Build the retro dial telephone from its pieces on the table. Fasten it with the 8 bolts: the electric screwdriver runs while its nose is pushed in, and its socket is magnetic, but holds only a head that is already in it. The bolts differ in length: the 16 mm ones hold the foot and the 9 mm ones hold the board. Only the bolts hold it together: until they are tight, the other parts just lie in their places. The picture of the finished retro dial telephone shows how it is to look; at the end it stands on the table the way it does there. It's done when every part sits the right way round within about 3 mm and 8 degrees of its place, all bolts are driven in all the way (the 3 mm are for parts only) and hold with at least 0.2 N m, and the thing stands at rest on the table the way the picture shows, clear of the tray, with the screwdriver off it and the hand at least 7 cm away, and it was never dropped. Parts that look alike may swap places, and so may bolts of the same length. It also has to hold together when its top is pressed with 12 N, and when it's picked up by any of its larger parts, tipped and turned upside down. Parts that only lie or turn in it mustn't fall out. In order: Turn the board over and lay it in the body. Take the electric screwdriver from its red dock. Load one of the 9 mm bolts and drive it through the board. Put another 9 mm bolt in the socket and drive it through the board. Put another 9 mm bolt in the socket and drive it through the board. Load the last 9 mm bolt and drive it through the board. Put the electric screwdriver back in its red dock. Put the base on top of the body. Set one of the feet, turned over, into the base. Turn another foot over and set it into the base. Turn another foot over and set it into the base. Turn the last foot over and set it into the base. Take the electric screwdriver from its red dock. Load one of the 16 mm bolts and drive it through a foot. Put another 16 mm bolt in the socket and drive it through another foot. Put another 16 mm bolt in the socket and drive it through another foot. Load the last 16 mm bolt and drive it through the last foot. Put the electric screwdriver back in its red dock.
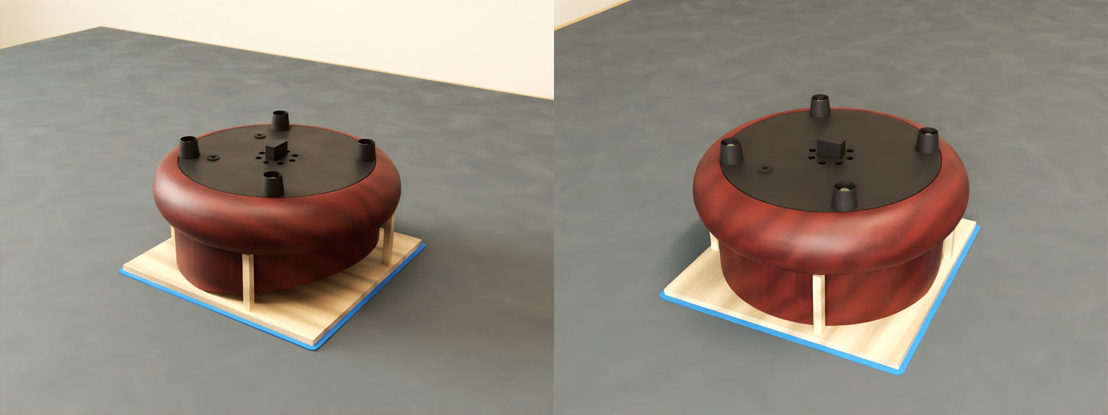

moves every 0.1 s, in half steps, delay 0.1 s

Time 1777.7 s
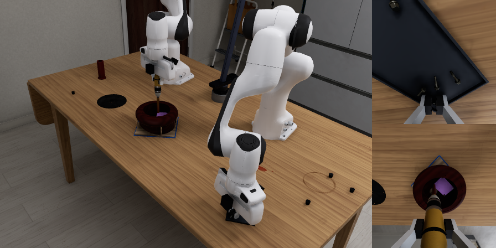C532 R474662594499600500566500425030e482552696 L546713450495600497553500415006e575578523

hold
hold
L501496502
L502488503
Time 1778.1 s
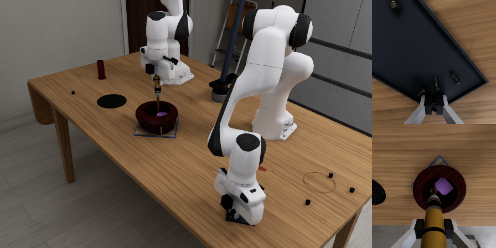C532 R474662594499600500566500425030e482552696 L546713450495600497553500415006e575578523

L509486508
L518490521
L524496532
L526500538
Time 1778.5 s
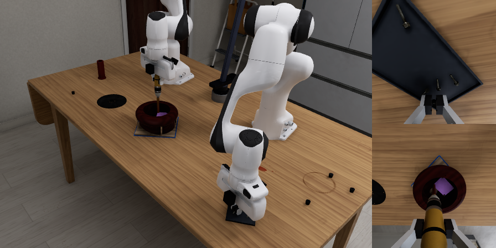C532 R474662594499600500566500425030e482552696 L549711453495600497553500415006e577576525

L526500538
L525500536
L519502528
L512510519
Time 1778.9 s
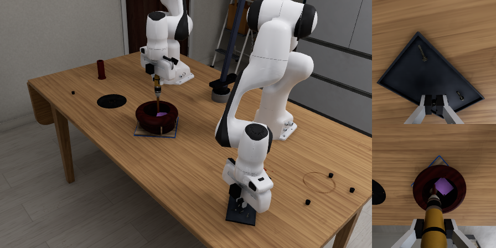C532 R474662594499600500566500425030e482552696 L554711461495600497553500415006e579572528

L506512508
L501510502
hold
hold
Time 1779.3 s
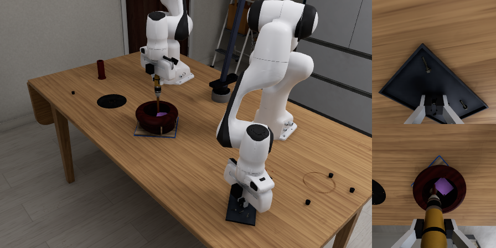C532 R474662594499600500566500425030e482552696 L555713462495600497553500415006e579572528

hold
hold
hold
hold
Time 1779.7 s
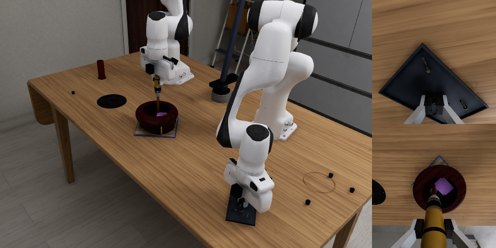C532 R474662594499600500566500425030e482552696 L555713462495600497553500415006e579572528

L500500500500500500514
L500500500500500500505
hold
hold
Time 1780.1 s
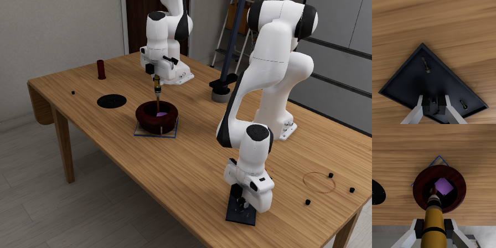C532 R474662594499600500566500425030e482552696 L555713462495600497553500415011e579572528

hold
hold
hold
L495500496
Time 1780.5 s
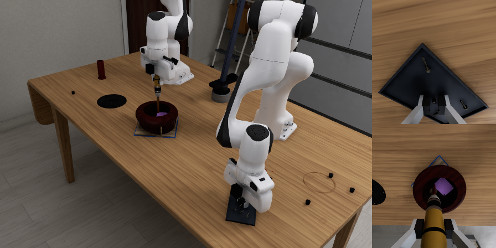C532 R474662594499600500566500425030e482552696 L555713462495600497553500415011e579572528

L490500493
L486500491
L487502490
L487502490
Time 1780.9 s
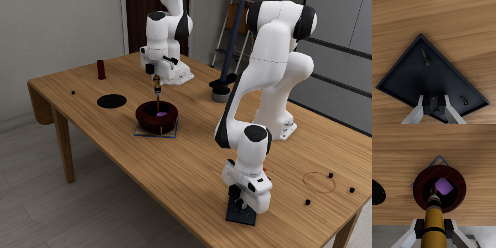C532 R474662594499600500566500425030e482552696 L553713461495600497553500415011e579573527

L487500490
hold
hold
hold
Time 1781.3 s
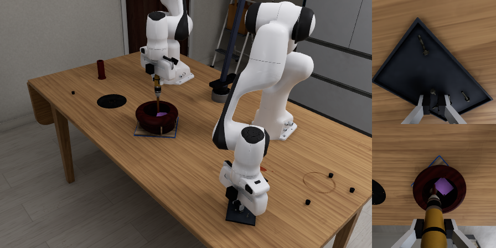C532 R474662594499600500566500425030e482552696 L551713459495600497553500415011e577574527

hold
hold
hold
hold
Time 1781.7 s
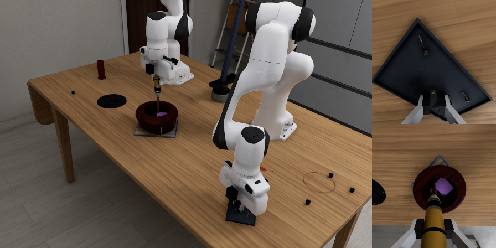C532 R474662594499600500566500425030e482552696 L551713459495600497553500415011e577574527

L500502500
hold
L500504500
hold
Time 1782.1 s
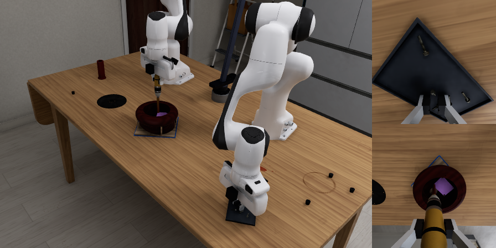C532 R474662594499600500566500425030e482552696 L551713459495600497553500415011e577574527

hold
hold
hold
hold
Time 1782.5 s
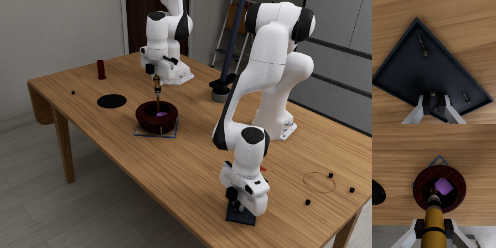C532 R474662594499600500566500425030e482552696 L551714459495600497553500415011e577574526

hold
L500500500500500500489
hold
hold
